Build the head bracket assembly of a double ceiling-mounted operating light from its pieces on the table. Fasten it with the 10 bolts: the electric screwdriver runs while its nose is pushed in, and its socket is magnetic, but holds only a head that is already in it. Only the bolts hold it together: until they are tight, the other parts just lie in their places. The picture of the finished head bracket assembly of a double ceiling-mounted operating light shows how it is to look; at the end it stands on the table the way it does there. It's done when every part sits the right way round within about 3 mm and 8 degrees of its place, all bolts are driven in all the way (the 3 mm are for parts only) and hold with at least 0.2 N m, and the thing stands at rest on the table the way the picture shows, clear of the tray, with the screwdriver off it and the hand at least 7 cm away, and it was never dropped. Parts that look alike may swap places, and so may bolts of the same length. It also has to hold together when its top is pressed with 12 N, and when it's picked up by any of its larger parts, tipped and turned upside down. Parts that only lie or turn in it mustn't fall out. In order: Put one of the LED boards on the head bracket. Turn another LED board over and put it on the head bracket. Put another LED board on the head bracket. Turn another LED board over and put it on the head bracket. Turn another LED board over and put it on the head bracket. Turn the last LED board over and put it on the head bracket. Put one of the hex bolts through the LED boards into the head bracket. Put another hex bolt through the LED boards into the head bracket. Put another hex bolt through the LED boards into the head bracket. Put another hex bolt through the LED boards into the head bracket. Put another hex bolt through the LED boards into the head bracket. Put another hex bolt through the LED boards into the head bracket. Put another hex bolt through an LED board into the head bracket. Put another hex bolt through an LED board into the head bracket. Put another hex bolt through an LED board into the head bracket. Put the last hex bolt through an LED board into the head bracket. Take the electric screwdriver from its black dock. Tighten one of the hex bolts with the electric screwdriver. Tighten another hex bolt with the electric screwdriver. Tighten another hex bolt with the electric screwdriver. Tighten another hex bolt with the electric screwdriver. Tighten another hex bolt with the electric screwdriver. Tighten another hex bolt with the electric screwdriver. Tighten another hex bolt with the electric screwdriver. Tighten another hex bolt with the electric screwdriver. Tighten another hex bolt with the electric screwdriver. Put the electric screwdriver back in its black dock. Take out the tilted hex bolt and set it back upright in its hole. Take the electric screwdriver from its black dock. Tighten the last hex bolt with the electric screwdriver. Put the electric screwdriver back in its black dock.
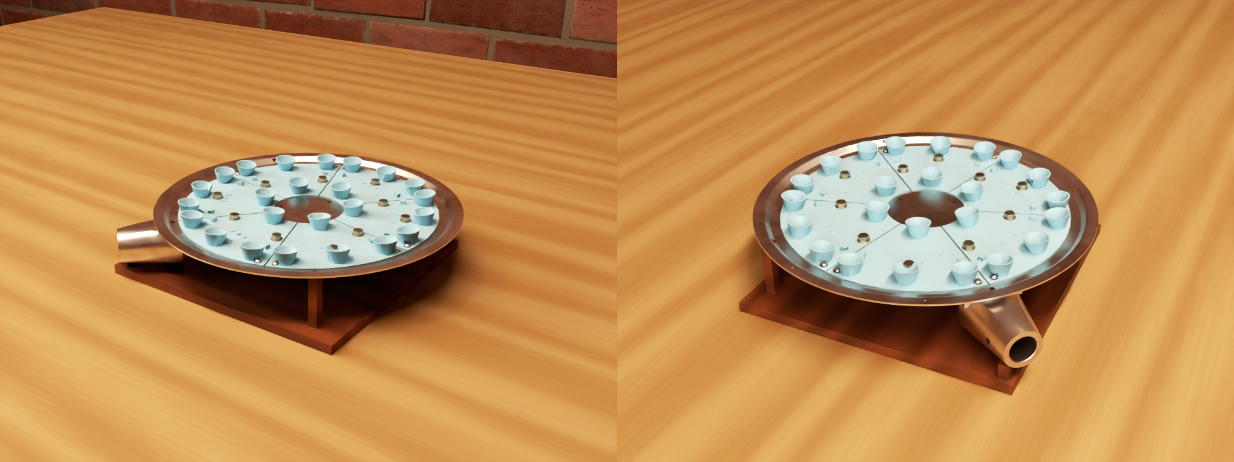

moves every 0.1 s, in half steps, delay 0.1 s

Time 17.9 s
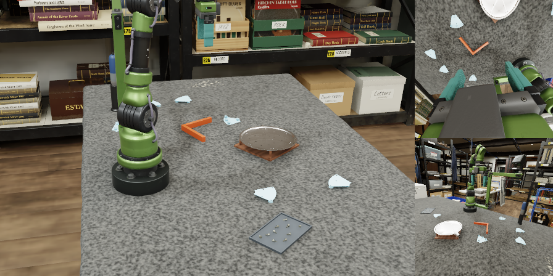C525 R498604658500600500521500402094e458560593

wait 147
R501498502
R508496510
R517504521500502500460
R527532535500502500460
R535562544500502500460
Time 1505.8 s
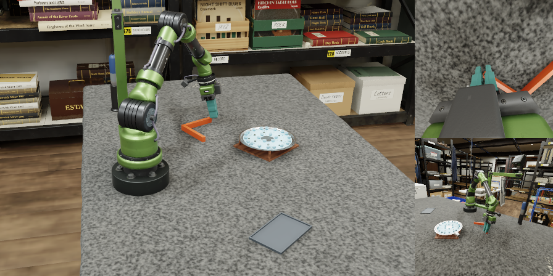C525 R508685693521598497487500401010e474585635

R502490499502500516500
R502496499504498526500
R502500499504498533500
R501502502503498535500
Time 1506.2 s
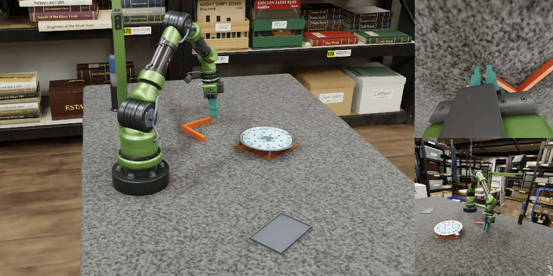C525 R508683693509600499487500401013e479585632

R501504502504498537500
R502504499506500536500
R502502499505500535500
R500502500505498535500
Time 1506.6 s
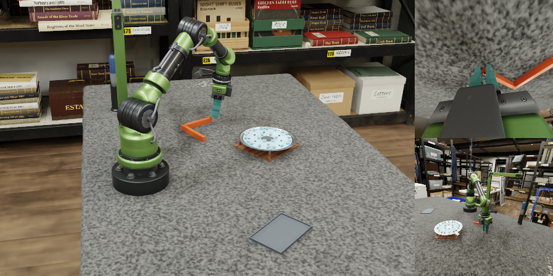C525 R508684693482598502488500401013e490590630

R500504500504498537500
R500504500504498537500
R500504500503498535500
R500504500503498535500
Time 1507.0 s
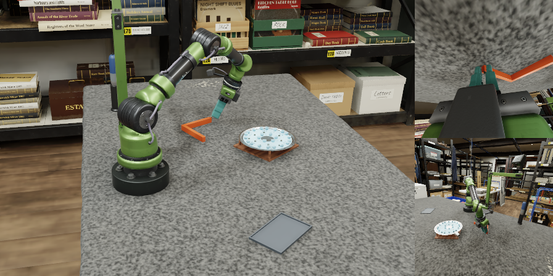C525 R508684693456590504489500401013e500599629

R500504500503500535500
R498504501503500535500
R497506499505498535500
R497506499504498533500
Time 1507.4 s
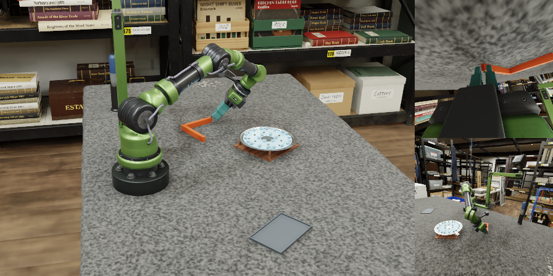C525 R508685693434575506490500400013e507611630

R498508501503500523500
R496508501501500513500
R494510500
R492510501
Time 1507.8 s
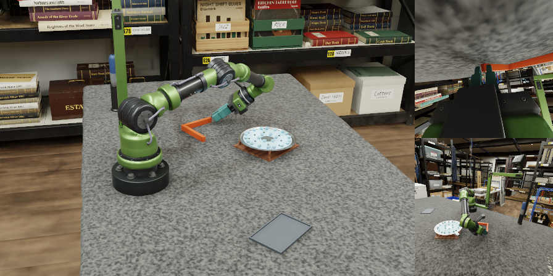C525 R507687693422562507491500400013e510622631

R494506500500500500500
hold
hold
hold
Re490496508
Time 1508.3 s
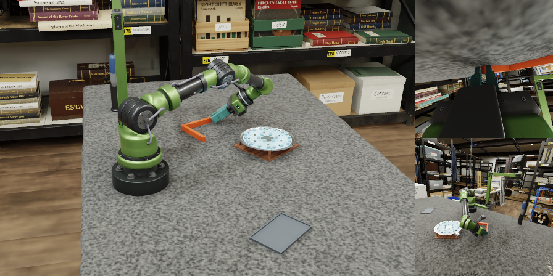C525 R506688694422562507491500400013e510622631

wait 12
R500500500500500500496
hold
hold
hold
hold
hold
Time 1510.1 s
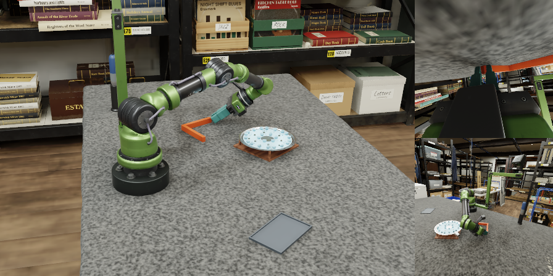C525 R506688694422562507491500400013e509622632

hold
R500500500500500500497
hold
hold
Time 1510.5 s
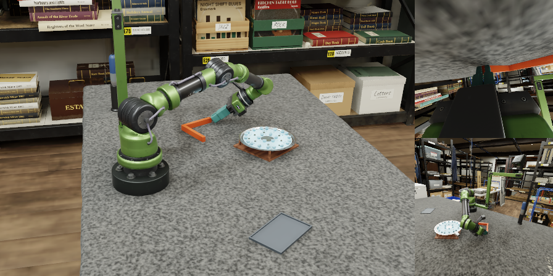C525 R506688694422562507491500400007e509622632

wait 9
R500496500
R500486500
R504472499499504498500
R515458490498516490500
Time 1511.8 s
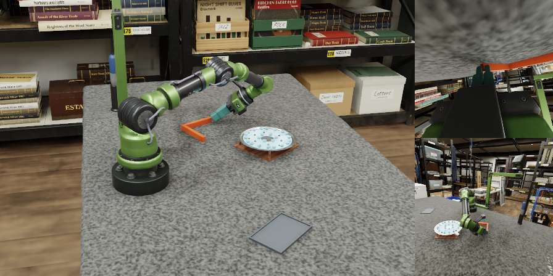C525 R506686693422562507491500400006e509621632

R530452477497528482500
R541456469494540474500
R547466462491546471500
R548474459488548470500
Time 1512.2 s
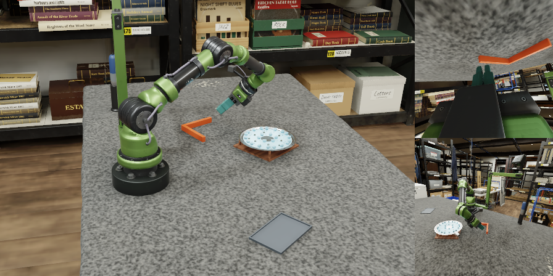C525 R513676688436573522467500405006e507602623

R548480457484548472500
R548484457481548473500
R546486458479546474500
R543488461478546477500
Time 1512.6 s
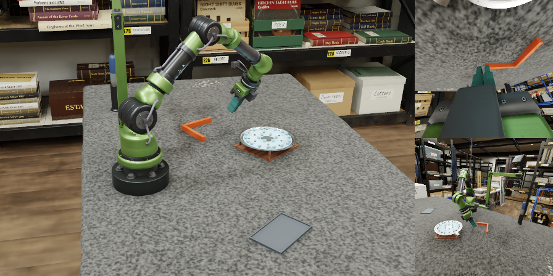C525 R524672679463587531436500423006e498585614

R541488462477548479500
R541490462473548481500
R543490461472548483500
R542492464471548486500
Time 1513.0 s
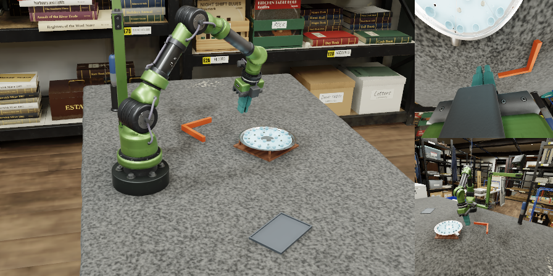C525 R533670671487597522413500451006e488577614

R542492466470548488500
R541494467468548491500
R541496467467548494500
R541498467467548498500
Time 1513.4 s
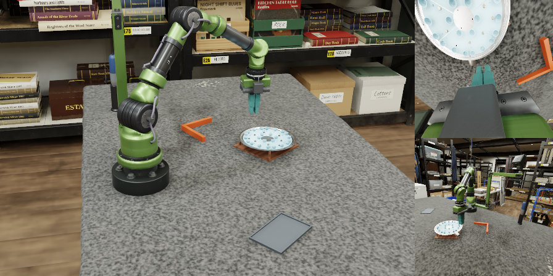C525 R542668663500600502401500486006e485578619

R541500467468548500500
R541506467467548504500
R541514469468546506500
R542524470471544507500
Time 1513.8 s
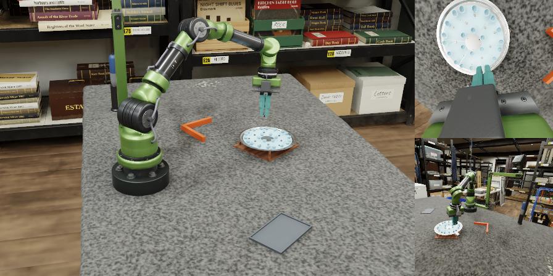C525 R551669656494597478402499522006e489588628

R535534475475538508500
R521538483485526506500
R510532492494512502500
R503516497498504501500
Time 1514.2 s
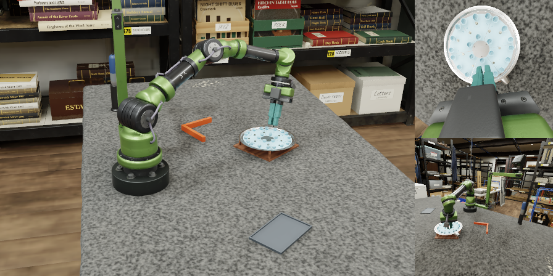C525 R557676651483593466411500545006e501605633

hold
R500500500
hold
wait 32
R500504500499502503500
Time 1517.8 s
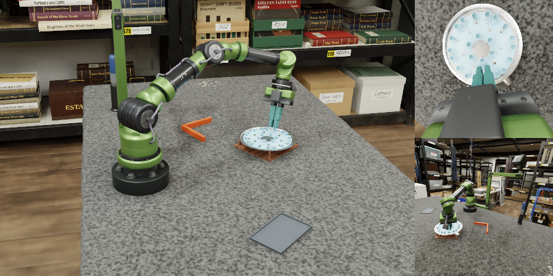C525 R557677651483592466411500546006e501607633

R499510503498504507500
R501510502498504507500
R500506500498504505500
hold
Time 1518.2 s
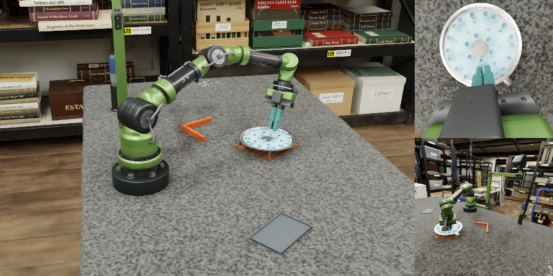C525 R557678651478591465412497548006e504611633

hold
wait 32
R500502500
R500506500
R500508500
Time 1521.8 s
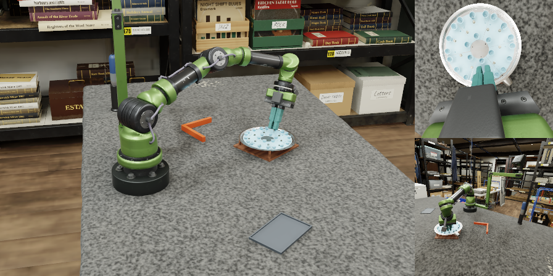C525 R557679651477591465413497548006e504612633

R500506500
R500504500
R500504500
R500504500
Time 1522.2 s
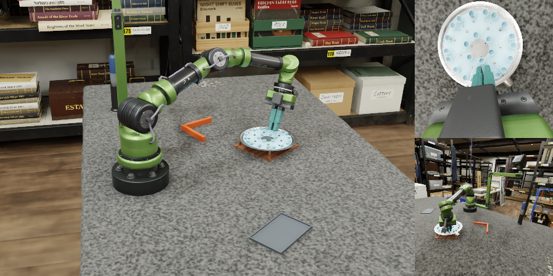C525 R557680651477591465413497548006e505613633

hold
hold
R500502500
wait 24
R500502500500500500506
hold
hold
hold
R500500500
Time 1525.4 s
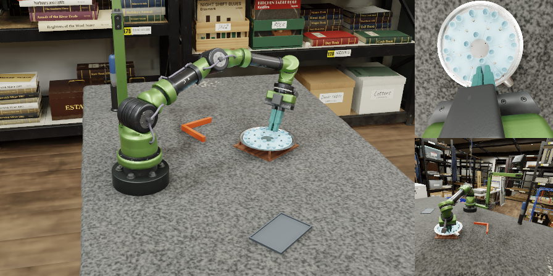C525 R557680651477591465413496548010e505613633

hold
hold
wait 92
R498492501
R499480503
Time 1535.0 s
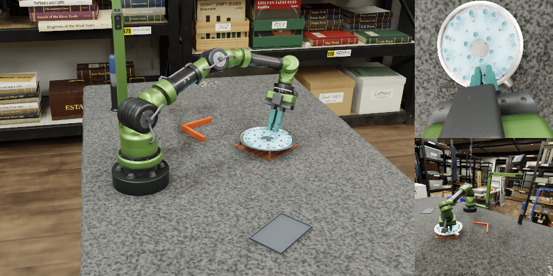C525 R557680651477591465413496548012e505613633

R495464509500490500500
R490452517498478501540
R478446532496460501540
R468446545496444500540
